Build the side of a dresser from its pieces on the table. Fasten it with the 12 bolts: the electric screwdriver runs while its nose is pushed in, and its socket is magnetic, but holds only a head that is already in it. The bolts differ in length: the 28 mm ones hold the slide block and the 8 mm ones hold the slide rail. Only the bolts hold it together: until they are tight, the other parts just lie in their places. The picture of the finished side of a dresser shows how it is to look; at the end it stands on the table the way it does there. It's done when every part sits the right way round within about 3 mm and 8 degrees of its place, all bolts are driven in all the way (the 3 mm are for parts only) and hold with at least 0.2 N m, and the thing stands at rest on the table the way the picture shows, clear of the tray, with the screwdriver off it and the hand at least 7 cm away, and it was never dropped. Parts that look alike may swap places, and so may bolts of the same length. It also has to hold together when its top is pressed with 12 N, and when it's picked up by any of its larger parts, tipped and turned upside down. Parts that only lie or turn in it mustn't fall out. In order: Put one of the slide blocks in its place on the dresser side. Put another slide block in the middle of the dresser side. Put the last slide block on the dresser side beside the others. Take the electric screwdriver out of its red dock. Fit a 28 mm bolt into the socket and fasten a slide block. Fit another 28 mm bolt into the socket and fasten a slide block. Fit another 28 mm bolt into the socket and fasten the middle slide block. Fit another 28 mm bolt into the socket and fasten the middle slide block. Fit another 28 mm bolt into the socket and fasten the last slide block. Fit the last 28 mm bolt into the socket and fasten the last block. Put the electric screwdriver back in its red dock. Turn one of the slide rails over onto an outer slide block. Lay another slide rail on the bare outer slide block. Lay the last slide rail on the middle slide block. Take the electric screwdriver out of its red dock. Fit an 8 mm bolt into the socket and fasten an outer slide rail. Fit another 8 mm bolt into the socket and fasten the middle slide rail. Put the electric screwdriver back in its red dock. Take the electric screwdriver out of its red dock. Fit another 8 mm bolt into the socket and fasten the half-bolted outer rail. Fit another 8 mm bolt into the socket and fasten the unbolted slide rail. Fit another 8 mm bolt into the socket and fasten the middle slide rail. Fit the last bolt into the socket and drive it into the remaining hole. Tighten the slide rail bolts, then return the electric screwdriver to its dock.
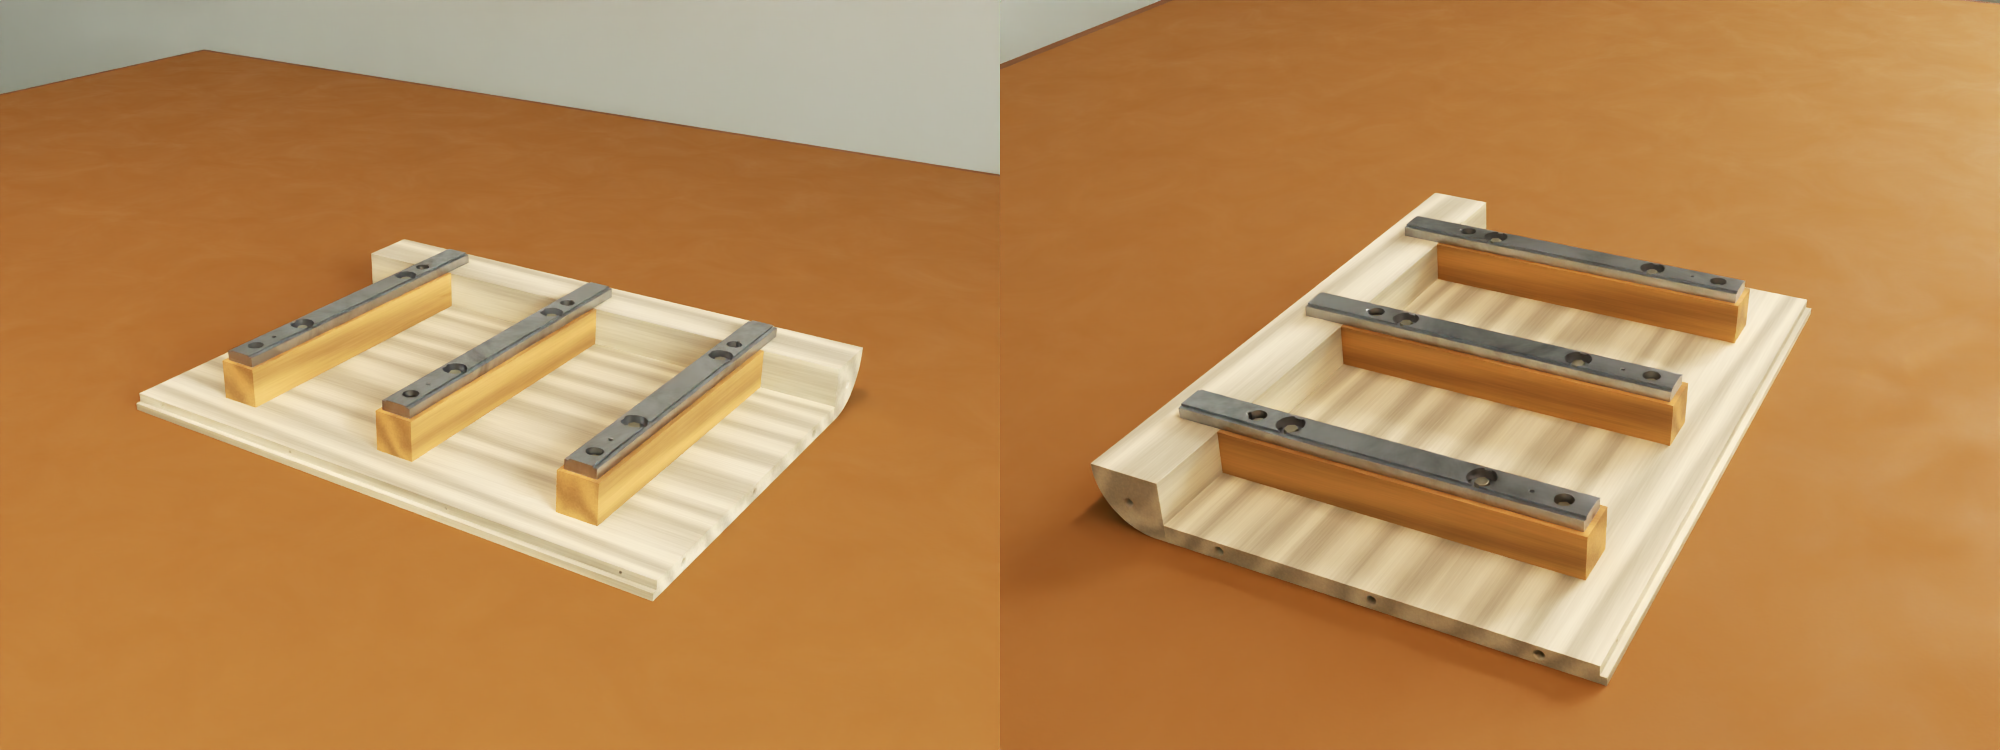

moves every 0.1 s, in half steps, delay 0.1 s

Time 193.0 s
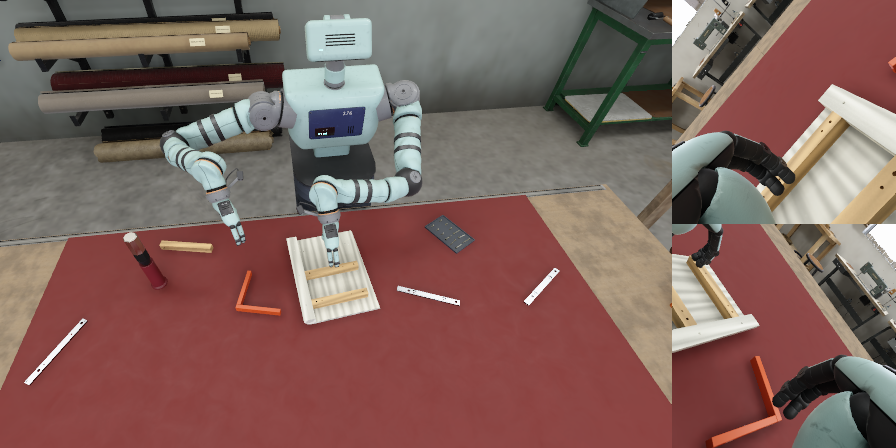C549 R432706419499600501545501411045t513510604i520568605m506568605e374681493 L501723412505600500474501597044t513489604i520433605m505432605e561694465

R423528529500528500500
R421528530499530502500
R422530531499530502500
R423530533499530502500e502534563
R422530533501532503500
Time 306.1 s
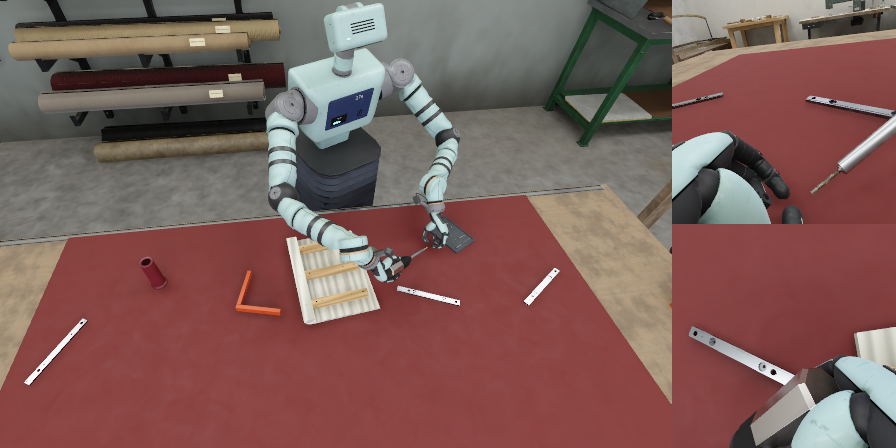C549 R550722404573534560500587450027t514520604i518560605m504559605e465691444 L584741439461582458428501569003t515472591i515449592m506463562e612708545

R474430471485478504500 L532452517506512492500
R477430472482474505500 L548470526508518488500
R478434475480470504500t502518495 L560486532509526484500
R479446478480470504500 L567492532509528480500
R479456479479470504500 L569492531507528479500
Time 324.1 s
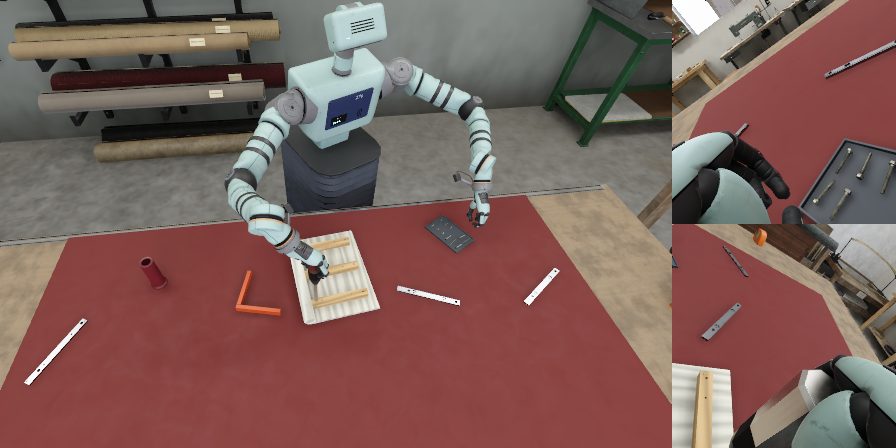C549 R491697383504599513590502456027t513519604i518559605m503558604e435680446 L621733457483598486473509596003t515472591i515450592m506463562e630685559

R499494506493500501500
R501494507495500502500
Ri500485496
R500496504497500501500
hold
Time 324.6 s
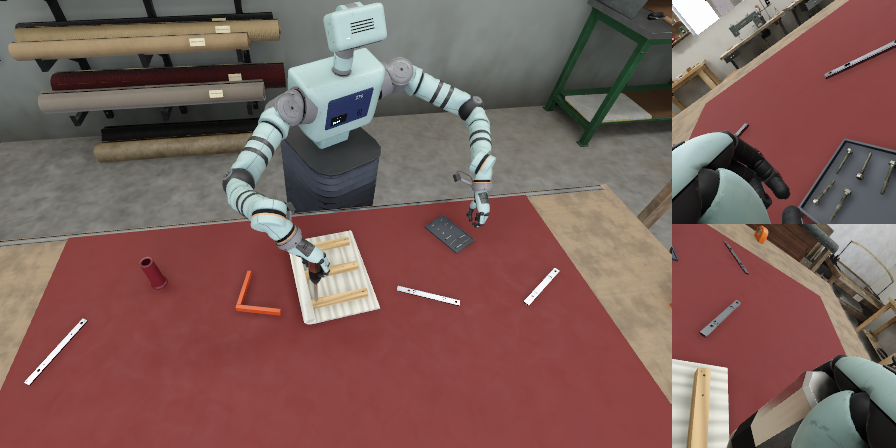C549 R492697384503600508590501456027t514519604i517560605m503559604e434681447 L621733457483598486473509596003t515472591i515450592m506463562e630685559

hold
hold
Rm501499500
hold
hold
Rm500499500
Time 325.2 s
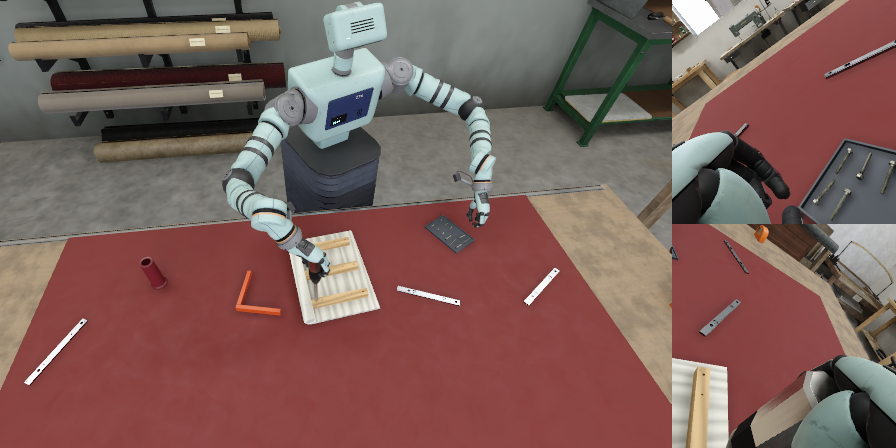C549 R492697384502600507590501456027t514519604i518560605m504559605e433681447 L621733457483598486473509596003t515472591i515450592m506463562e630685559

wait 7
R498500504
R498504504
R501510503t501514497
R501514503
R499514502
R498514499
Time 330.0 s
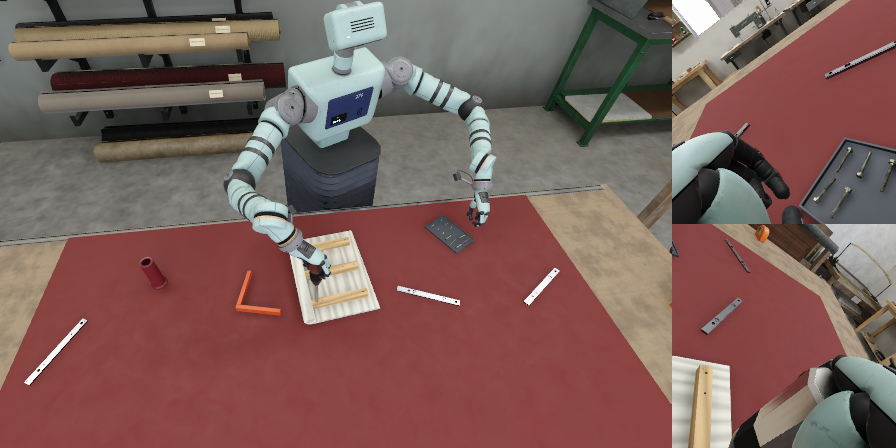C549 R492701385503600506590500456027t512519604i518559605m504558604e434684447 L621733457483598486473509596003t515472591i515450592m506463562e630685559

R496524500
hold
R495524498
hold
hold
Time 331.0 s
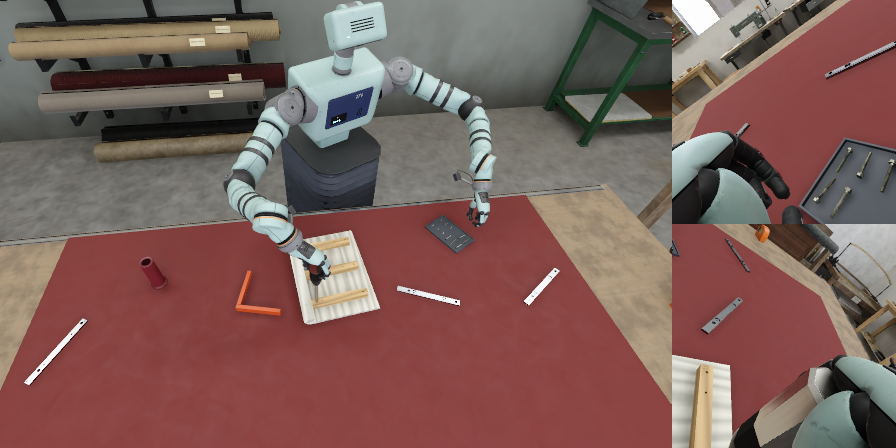C549 R492701385503600506590500456027t512519604i518559605m504558604e433684448 L621733457483598486473509596003t515472591i515450592m506463562e630685559

R496524498
hold
Rm500497499
hold
hold
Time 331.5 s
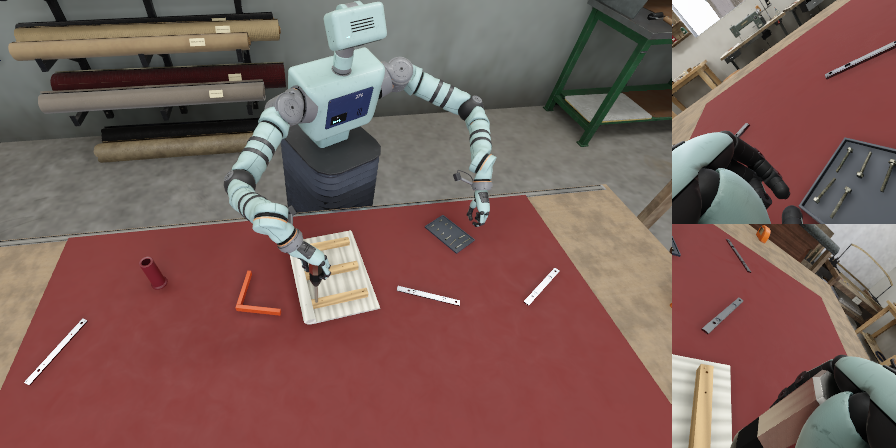C549 R492701385503600506590500456027t506519603i518558605m504559605e434684447 L621733457483598486473509596003t515472591i515450592m506463562e630685559

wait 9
R496526500t504509499i499493499m500498500
Rt501502500i500499500m500499500
Rt500499500i500501500m500501500
Rt500498500i500501500m500502500
Rt501498500i500502500m500502500
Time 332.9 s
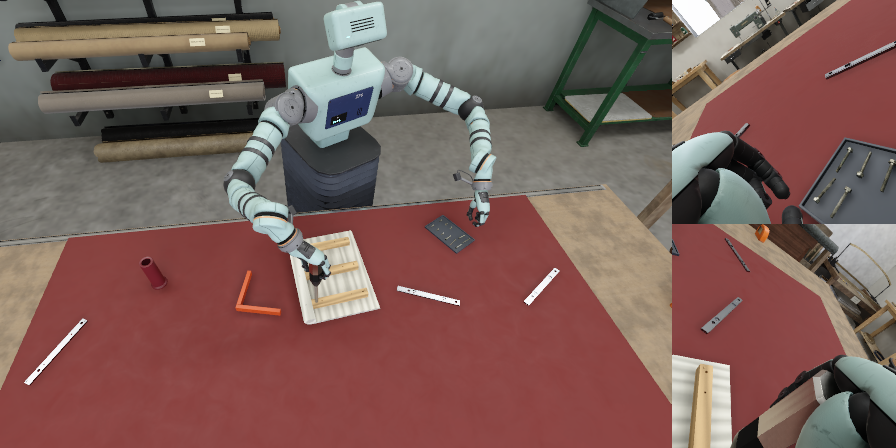C549 R492701385503600506590500456029t506518603i518560605m503560605e433684448 L621733457483598486473509596003t515472591i515450592m506463562e630685559

hold
R495526498
R495526498501500503500
R495526498
R495526498501500503500
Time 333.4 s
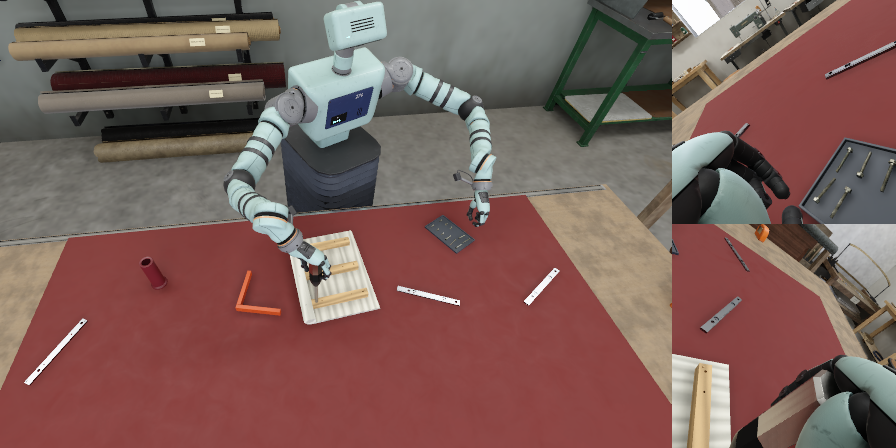C549 R492701384503600505590499456033t507516603i519561605m503561605e433684448 L621733457483598486473509596003t515472591i515450592m506463562e630685559

Rt506499501i499496500m500496500
Ri499495500
R496524500i499498500m500496500
R494520499m500501501
R492514499t501509499i500494498m500498499
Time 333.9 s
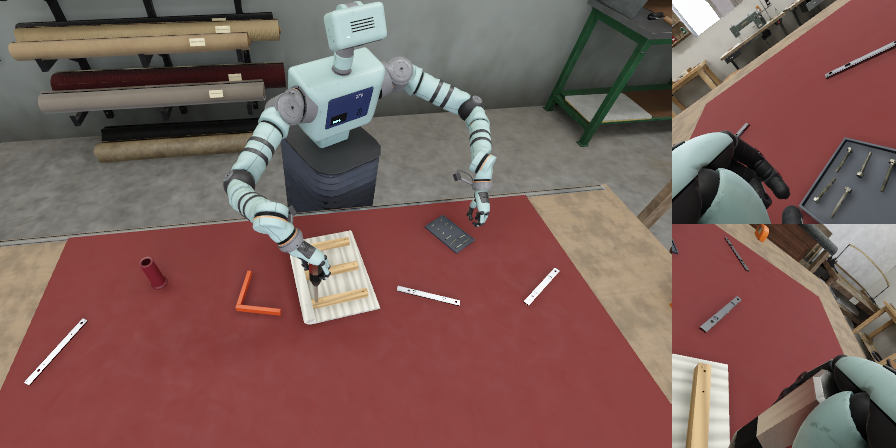C549 R492701384503600504590499456032t512515604i518560606m503559605e433684448 L621733457483598486473509596003t515472591i515450592m506463562e630685559

R490504502500500500500t502518496i500488497m500495498
R486500507498500495500t502525493i499483495m500492497
R476500515495502487500
R467502520491500481500i499482495m501492498
R460508521487500475500
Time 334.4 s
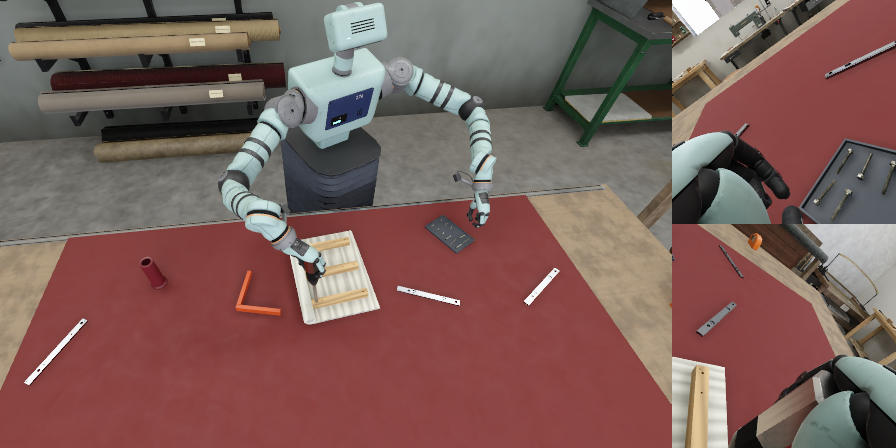C549 R489700386511599501589491456028t513518604i518559605m503558605e428686450 L621733457483598486473509596003t515472591i515450592m506463562e630685559

R456512520486500472500
R456516520486500472500i499483495
R458514520487500475500m500492497
R463508518490500478500
R469498515493500481500
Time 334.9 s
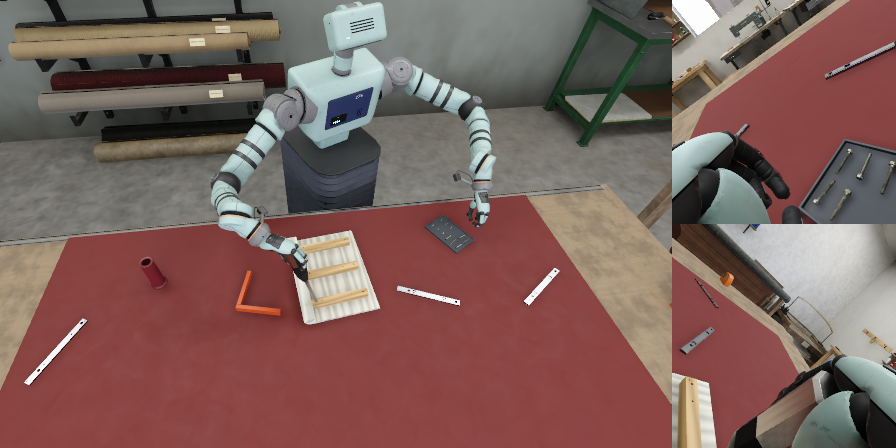C549 R478702391536593488583463459028t513518604i519559605m504558605e417699464 L621733457483598486473509596003t515472591i515450592m506463562e630685559

R482476511496502489500
R496456509501504498500t502523493
R510450507508508506500
R524454506514514508500
R533466509519520511500e500458476
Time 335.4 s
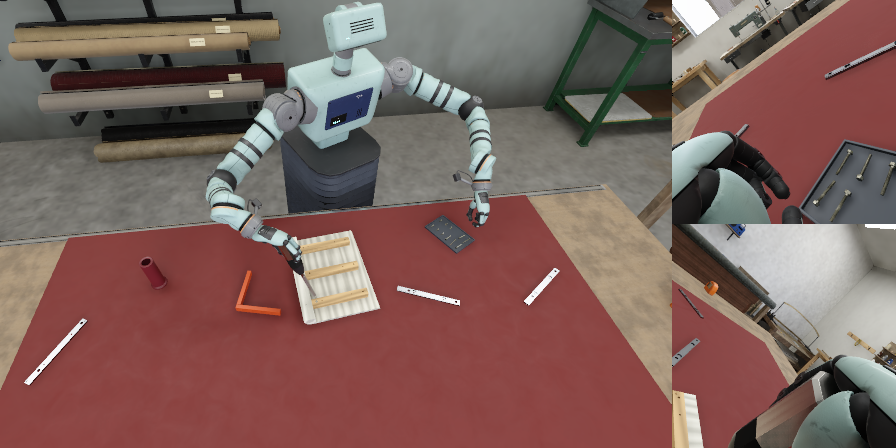C549 R477695392539591488579460454027t512518604i519558605m503558605e413698466 L621733457483598486473509596003t515472591i515450592m506463562e630685559

R538476508521524512500
R542482510520526514500
R542484510518528515500
R542486508516530514500
R541488507514530513500t503523493
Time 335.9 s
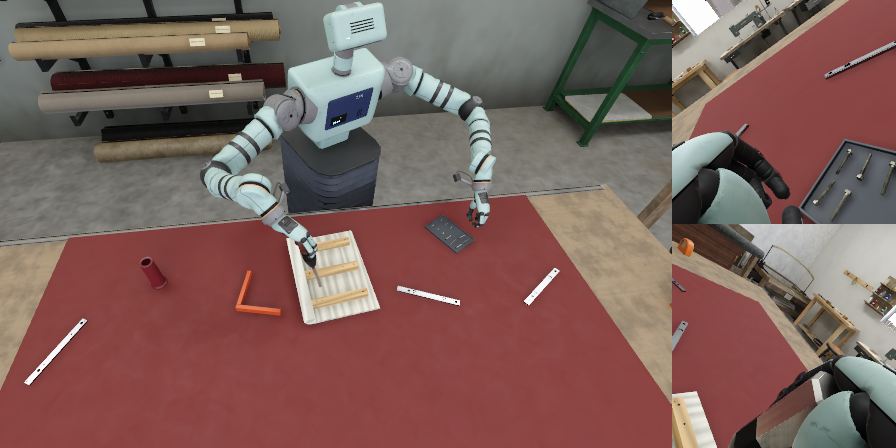C549 R487691394525597498569481430027t512518604i519558605m503558605e413685460 L621733457483598486473509596003t515472591i515450592m506463562e630685559

R539488507514530513500
R536488503517530512500
R535488500517530510500
R535490500517530510500
R535494500518530508500
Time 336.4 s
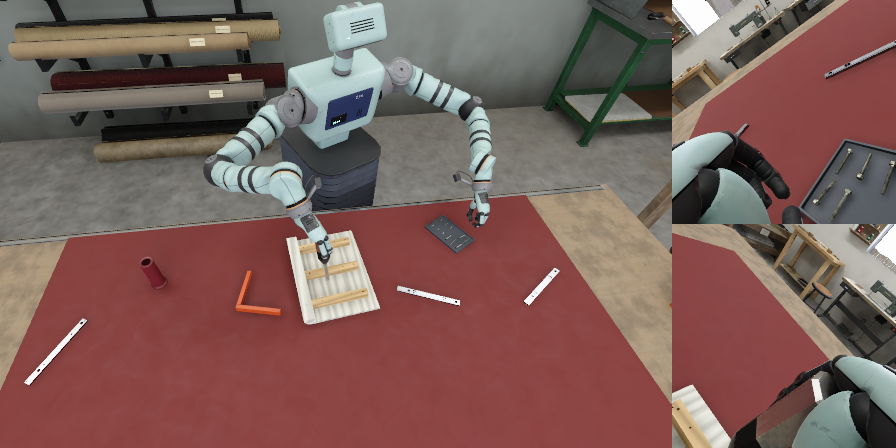C549 R497690394515599508547501412027t512518604i519558605m503558605e421673452 L621733457483598486473509596003t515472591i515450592m506463562e630685559

R531496499518530508500
R527496499519530506500
R523496497520530505500
R521498496518530504500
R519500497518530504500
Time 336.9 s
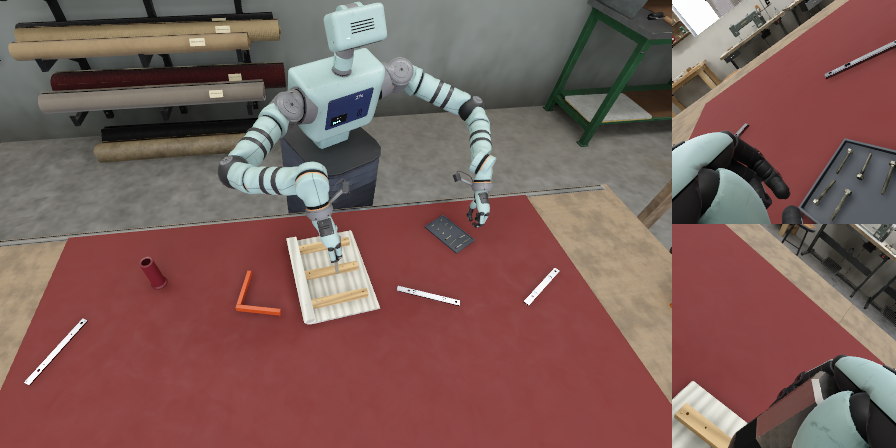C549 R505690393513596524519521404027t512518604i519558605m503558605e434668445 L621733457483598486473509596003t515472591i515450592m506463562e630685559

R515502500521530503500
R513504501522530501500
R511506500520530500500
R509506500520530500500
R509506500519530497500t504523493
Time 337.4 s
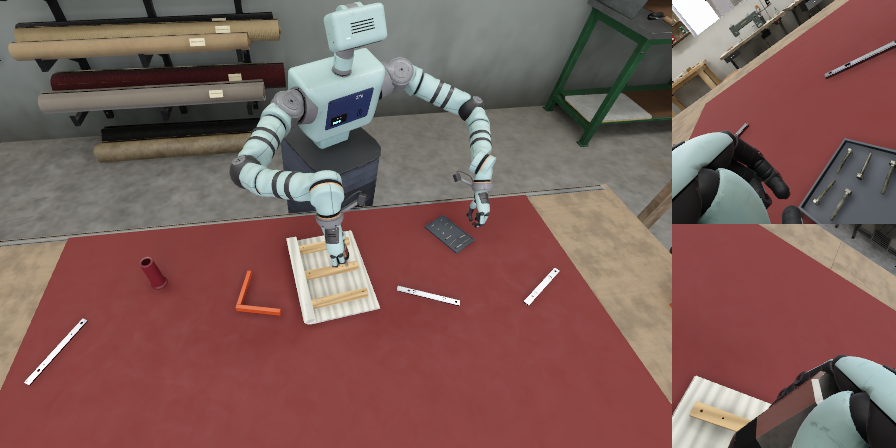C549 R509693393520590538491540409027t512518604i519558605m503558605e443665441 L621733457483598486473509596003t515472591i515450592m506463562e630685559

R506508501520530496500
R503510503520530494500
R502510505519530493500t503523493
R502512505519530493500e512512497
R499514506519530491500
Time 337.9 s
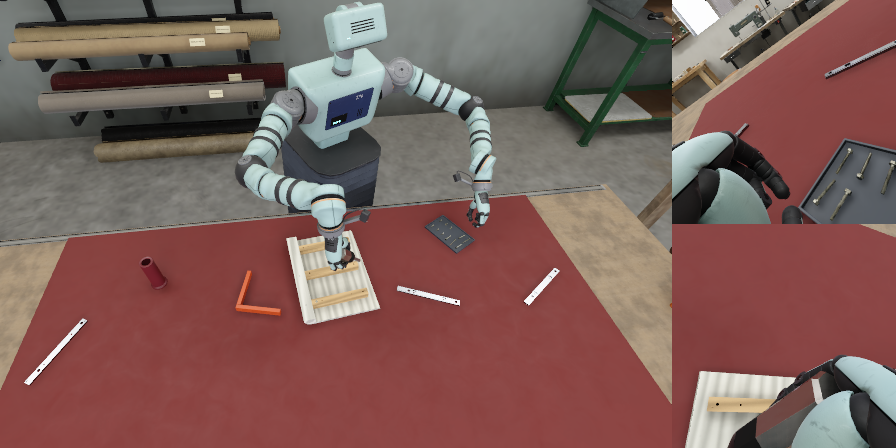C549 R511696393537581546469557424027t513518604i519558605m503558605e447664440 L621733457483598486473509596003t515472591i515450592m506463562e630685559

R498514510518530490500
R497514512518530490500
R495518515518530489500
R495518520517530486500t502523493
R496518523516530485500
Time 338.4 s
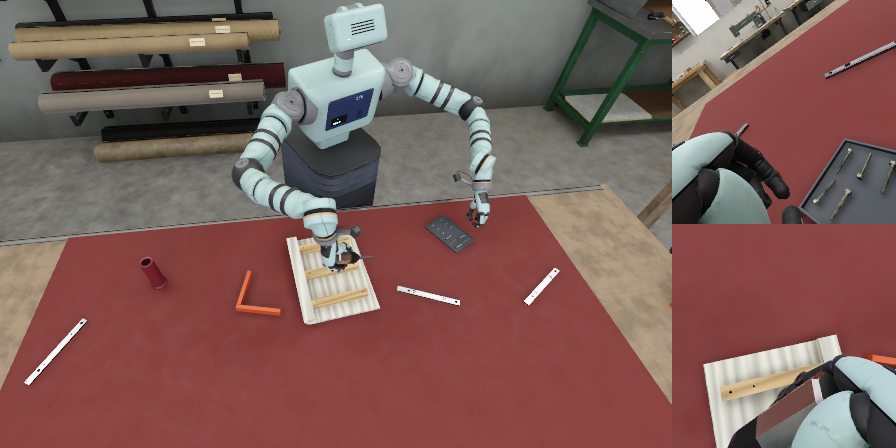C549 R512702396558568545457573447027t513518604i519558605m503558605e444667441 L621733457483598486473509596003t515472591i515450592m506463562e631685559

R496518523516530485500
R496518523516530485500
R499522526514530484500
R500530529512530483500i498483494
R499538530510528483500
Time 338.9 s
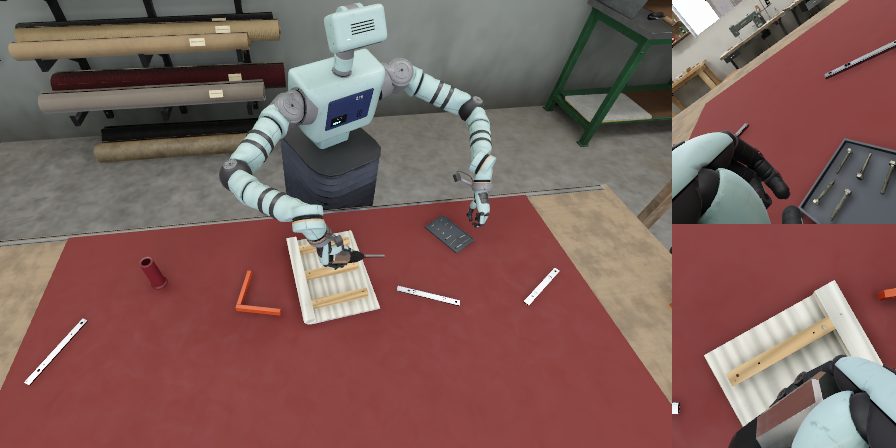C549 R513709402579552533457585470027t513519604i519558605m503558605e434671445 L621733457483598486473509596003t515472591i515450592m506463562e631685559

R499542532510526483500e466536522
R499538530509524484500
R499528522506518487500
R498516514503510493500
hold
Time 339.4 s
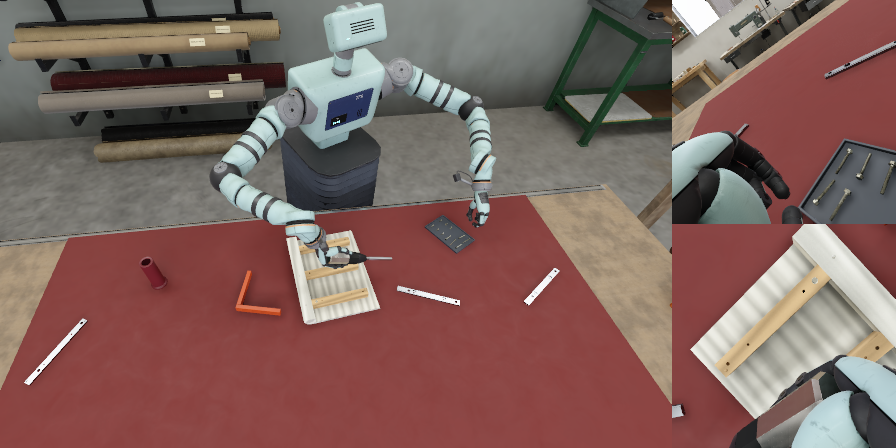C549 R513719408591538518465592486027t513519604i518558605m503558605e424679451 L621733457483598486473509596003t515472591i515450592m506463562e630685559

hold
R501496503500500500500
hold
hold
R498494504
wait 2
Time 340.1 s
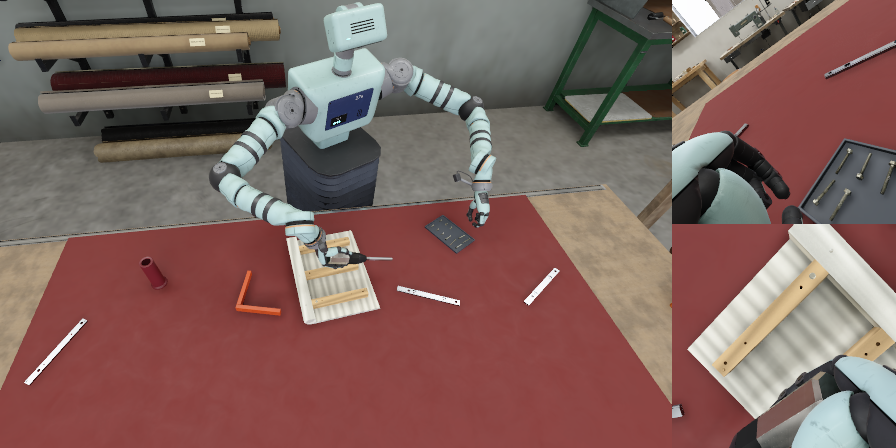C549 R513719408591537518465593486027t513519604i518558605m503558605e423679451 L621733457483598486473509596003t515472591i515450592m506463562e630685559

hold
hold
hold
Rt502522493
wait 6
Rt501522493
hold
hold
hold
hold
hold
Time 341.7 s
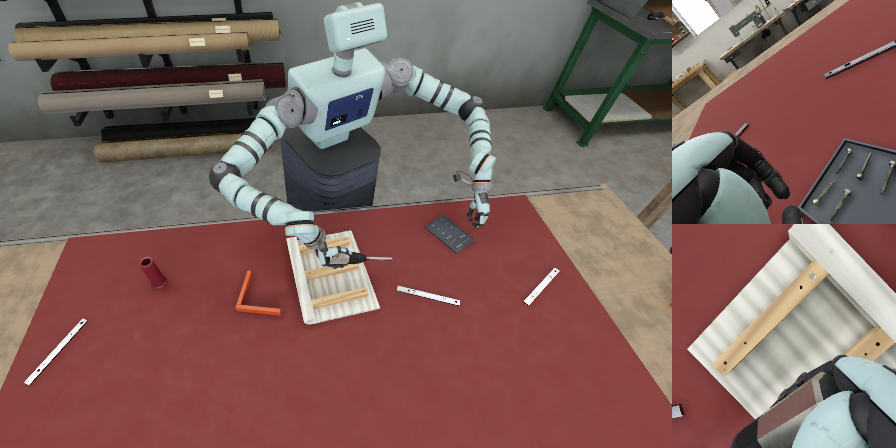C549 R513719408591537518465593486027t512519604i518558605m503558605e423679451 L621733457483598486473509596003t515472591i515450592m506463562e630685559

hold
hold
hold
hold
hold
hold
hold
hold
hold
hold
Rt503522493
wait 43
L497500501
L495506498
L488516492500498500500
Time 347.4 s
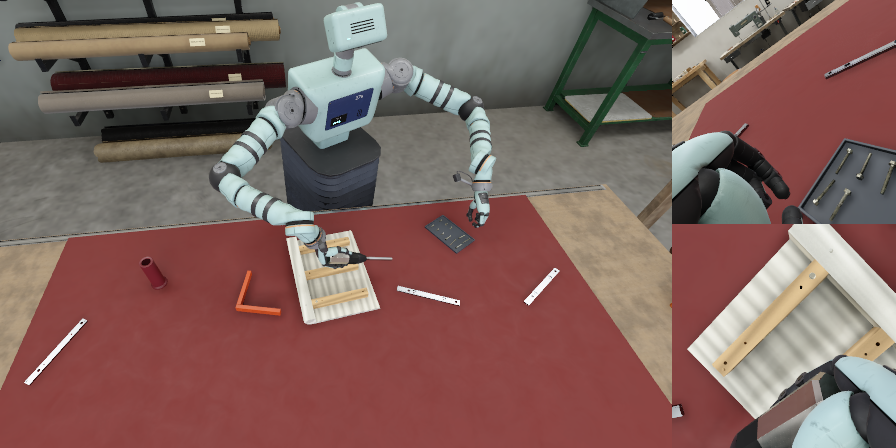C549 R513719408591537518465593486027t512519604i518558605m503558605e423679451 L621734457483598486473509596003t515472591i515450592m506463562e630685559

L483524488
L480530486500496500500
L480534486
L482532487498498499500
L486526492498498499500
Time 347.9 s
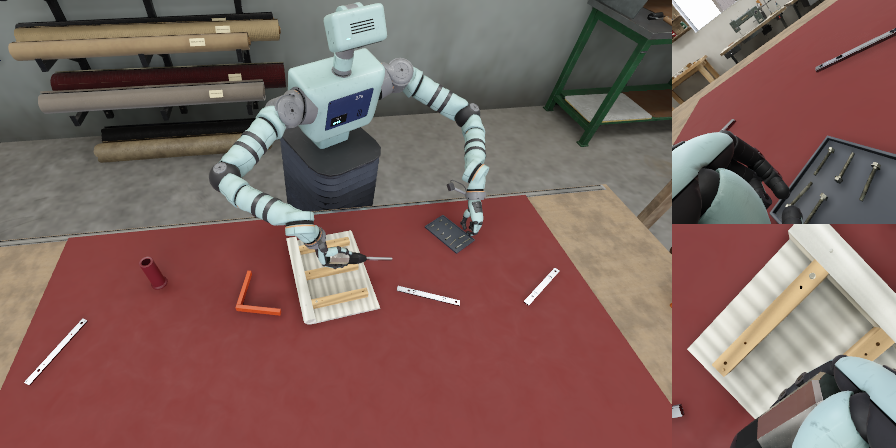C549 R513719408591537518465593486027t512519604i518558605m503558605e423679451 L617742453483598487471508595003t515472591i515450592m506463562e627690555

L493520497
L497514501
L498508504
L498504504
L499504502
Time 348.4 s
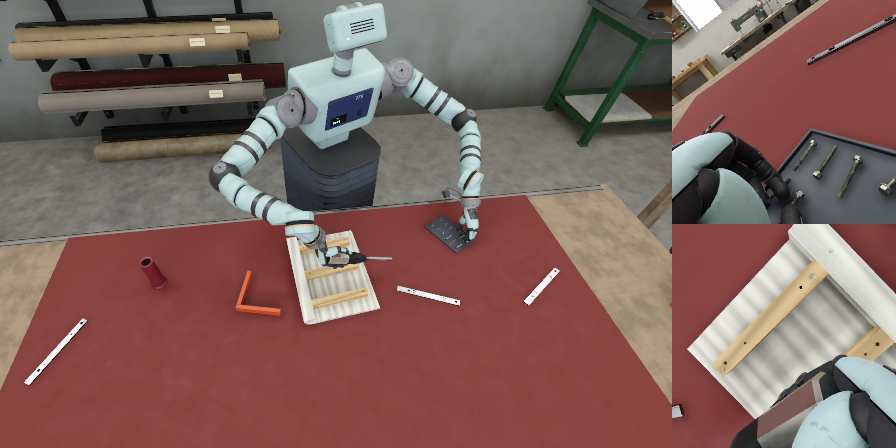C549 R513719408591537518465593486027t512519604i518558605m503558605e423679451 L615747451484598486470509595002t515471589i515450592m506463562e625694553

L499504502
Lt500500502i500502500
Lt500500501i500503499
Lt501494498i502508496m500500498
Lt502488494i503513492m500500497
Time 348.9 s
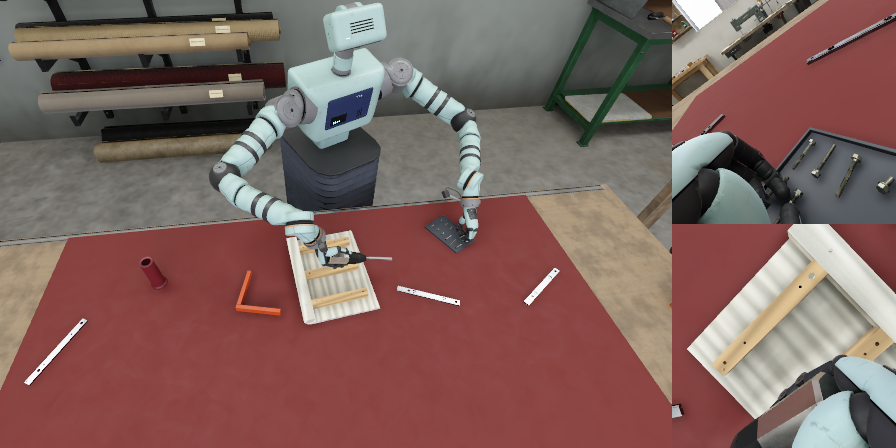C549 R513719408591537518465593486027t512519604i518558605m503558605e424679451 L615747451484598486470509595001t515470589i515451592m506463562e625694553

hold
Lt501489495i502510494m500500497
Li502511494
Lt501488494m500500497
Li502512493
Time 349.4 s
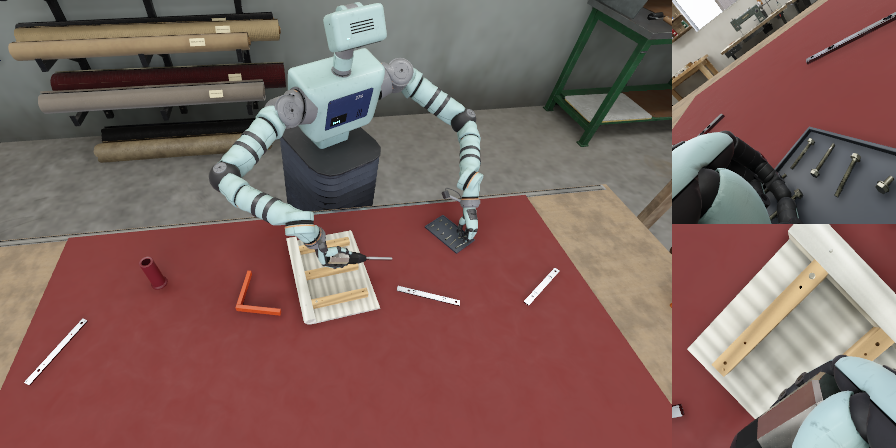C549 R513719408591537518465593486027t512519604i518558605m503558605e423679451 L615747451484598486470509595000t515466588i516455590m506463558e625694553

Lm500500497
Rt503522494 L499498502i502512492
hold
Lm500499499
L498498504t502487492i503512491
Li503513491
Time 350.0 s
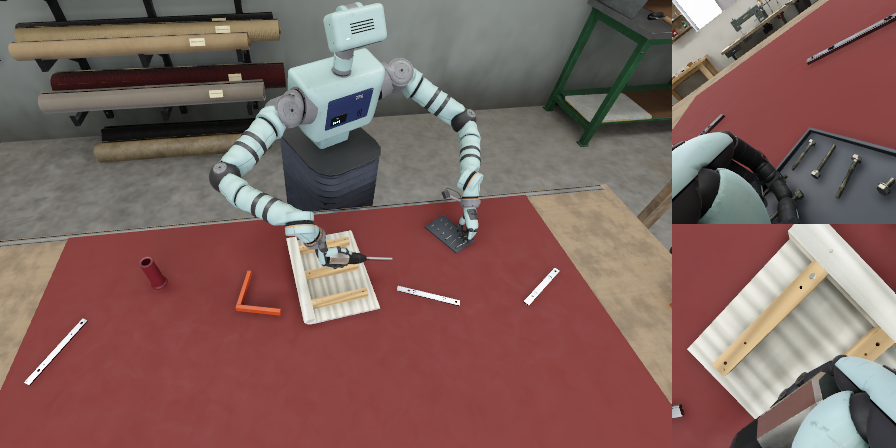C549 R513719408591537518465593486027t513519604i518558605m503558605e423679451 L615747451484598486470509595000t515466588i516456590m506463554e625694553

Rt502522493 L498496504t502486491i503513490m500500499
Li503514490
hold
L498496504
hold
